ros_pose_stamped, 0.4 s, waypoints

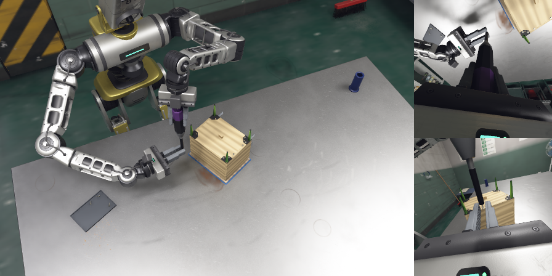R 464 -17 959, -1 100 -1, 100 1 0, 12. L 468 -15 1135, 24 -18 -95, 62 78 1, 34. Base. Camera 1176 -326 2148, -49 29 -82, 52 85 -1
right_pose: {position: {x: 0.4636, y: -0.0171, z: 0.9593}, orientation: {x: -0.500, y: -0.504, z: -0.495, w: 0.501}}
right_gripper: {position: 0.0119}
left_pose: {position: {x: 0.4680, y: -0.0145, z: 1.1345}, orientation: {x: 0.325, y: 0.933, z: -0.047, w: 0.146}}
left_gripper: {position: 0.0337}
base: {forward: 0.0000, left: 0.0000, turn_left: 0.000}

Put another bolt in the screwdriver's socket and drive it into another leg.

right_pose: {position: {x: 0.4630, y: -0.0354, z: 0.9518}, orientation: {x: -0.511, y: -0.497, z: -0.492, w: 0.500}}
left_pose: {position: {x: 0.4673, y: -0.0136, z: 1.1445}, orientation: {x: 0.325, y: 0.933, z: -0.047, w: 0.146}}
left_gripper: {position: 0.0236}
base: {forward: -0.0001, left: 0.0000, turn_left: 0.000}
